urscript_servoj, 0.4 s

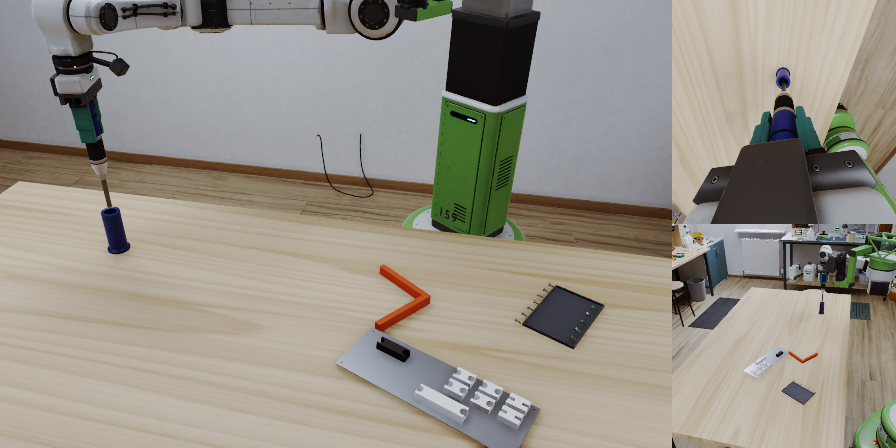R joints 56 87 -80 87 86 -100 69, 898 -214 273, -1 0 -100, -62 -78 0, 33. Torso joints 421. Base. Camera 1233 899 721, -56 -64 -53, -75 66 0
servoj([0.9828, 1.5142, -1.4026, 1.5167, 1.5076, -1.7392, 1.1985])
rq_move(166)
set_torso([0.421])
set_base([0.000, 0.000, 0.0000])

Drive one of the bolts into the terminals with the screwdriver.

servoj([0.9769, 1.5338, -1.3823, 1.5063, 1.5254, -1.7594, 1.1961])
rq_move(215)
set_base([0.000, 0.000, 0.0001])
